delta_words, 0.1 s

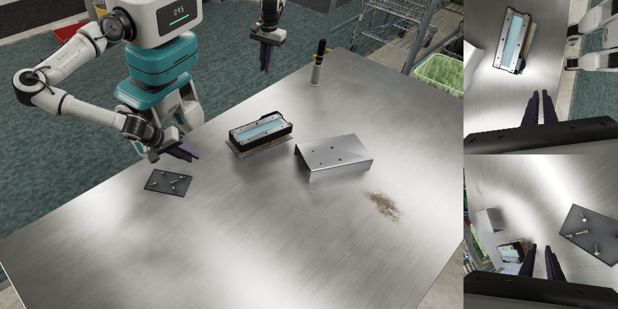R -126 897 895, 59 75 30, -80 59 9, 22. L 142 778 1278, 0 100 0, -85 0 53, 10. Base. Camera 1745, 1 70 71, 100 -1 0

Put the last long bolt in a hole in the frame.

R left 36 down 16 near 23 tipaway 15 cw 13 tipleft 5 L tipaway 0 B500500500
